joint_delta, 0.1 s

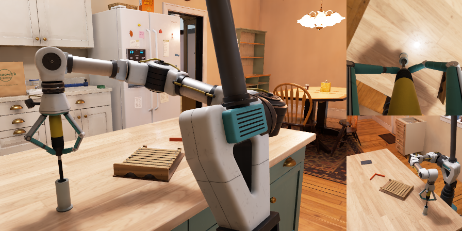R joints 120 -6 -85 67 -79 99 -20, 528 219 159, 2 -1 -100, 9 -100 1, 19, tips 0 -17 166, 15 7 166, -13 7 166. Torso joints 168. Base. Camera -253 513 446, 70 -69 -20, -70 -71 -1

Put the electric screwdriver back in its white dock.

R477506486520484478509485t500522485i473483478m518486485 B500500500
